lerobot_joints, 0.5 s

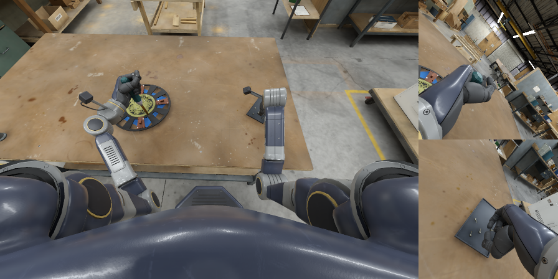R joints 4 20 -3 97 -17 -84 28, 530 -261 784, 0 0 -100, 86 -51 0, 1, tips 17 35 106, 19 58 108, 6 43 74, -10 40 66, -21 39 60. L joints 32 8 -1 103 80 -55 19, 534 241 980, 50 -86 1, -86 -50 -9, 0, tips 35 -66 101, 20 -40 66, 5 -39 66, -9 -34 62, -22 -32 59. Torso joints 510. Base. Head 0 64. Camera 96 0 1350, 44 0 -90, 0 -100 0
{"right_j1.pos": 3.9, "right_j2.pos": 19.8, "right_j3.pos": -3.5, "right_j4.pos": 96.6, "right_j5.pos": -16.7, "right_j6.pos": -83.7, "right_j7.pos": 27.7, "right_grip.pos": 1, "right_thumb_x.pos": 17.5, "right_thumb_y.pos": 35.2, "right_thumb_z.pos": 106.0, "right_index_x.pos": 18.5, "right_index_y.pos": 58.5, "right_index_z.pos": 107.7, "right_middle_x.pos": 6.1, "right_middle_y.pos": 43.0, "right_middle_z.pos": 73.8, "right_ring_x.pos": -10.3, "right_ring_y.pos": 40.2, "right_ring_z.pos": 66.4, "right_little_x.pos": -21.1, "right_little_y.pos": 39.0, "right_little_z.pos": 59.7, "left_j1.pos": 32.1, "left_j2.pos": 7.8, "left_j3.pos": -0.8, "left_j4.pos": 102.7, "left_j5.pos": 79.9, "left_j6.pos": -55.2, "left_j7.pos": 18.8, "left_grip.pos": 0, "left_thumb_x.pos": 34.8, "left_thumb_y.pos": -65.6, "left_thumb_z.pos": 101.2, "left_index_x.pos": 20.2, "left_index_y.pos": -39.8, "left_index_z.pos": 66.2, "left_middle_x.pos": 5.4, "left_middle_y.pos": -38.6, "left_middle_z.pos": 66.4, "left_ring_x.pos": -9.4, "left_ring_y.pos": -33.7, "left_ring_z.pos": 62.3, "left_little_x.pos": -22.2, "left_little_y.pos": -32.1, "left_little_z.pos": 59.4, "t1.pos": 509.7, "forward.pos": 0.0, "left.pos": 0.0, "turn_left.pos": 0.0, "pan.pos": 0.0, "tilt.pos": 63.7}

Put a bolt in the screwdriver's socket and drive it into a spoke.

{"right_j1.pos": 3.9, "right_j2.pos": 19.8, "right_j3.pos": -3.5, "right_j4.pos": 96.6, "right_j5.pos": -16.7, "right_j6.pos": -83.6, "right_j7.pos": 27.7, "right_grip.pos": 1, "right_thumb_x.pos": 17.4, "right_thumb_y.pos": 35.4, "right_thumb_z.pos": 105.9, "right_index_x.pos": 18.4, "right_index_y.pos": 58.4, "right_index_z.pos": 107.7, "right_middle_x.pos": 5.7, "right_middle_y.pos": 43.2, "right_middle_z.pos": 73.9, "right_ring_x.pos": -10.4, "right_ring_y.pos": 40.2, "right_ring_z.pos": 66.4, "right_little_x.pos": -20.7, "right_little_y.pos": 39.0, "right_little_z.pos": 59.8, "left_j1.pos": 35.9, "left_j2.pos": 3.1, "left_j3.pos": 2.6, "left_j4.pos": 108.0, "left_j5.pos": 82.4, "left_j6.pos": -62.3, "left_j7.pos": 18.2, "left_grip.pos": 0, "left_thumb_x.pos": 33.8, "left_thumb_y.pos": -66.6, "left_thumb_z.pos": 101.1, "left_index_x.pos": 20.8, "left_index_y.pos": -46.2, "left_index_z.pos": 56.5, "left_middle_x.pos": 5.5, "left_middle_y.pos": -45.5, "left_middle_z.pos": 55.5, "left_ring_x.pos": -10.8, "left_ring_y.pos": -44.2, "left_ring_z.pos": 53.7, "left_little_x.pos": -22.7, "left_little_y.pos": -41.1, "left_little_z.pos": 47.7, "t1.pos": 509.9, "forward.pos": 0.0, "left.pos": 0.1, "turn_left.pos": 0.0, "pan.pos": -0.1, "tilt.pos": 63.6}
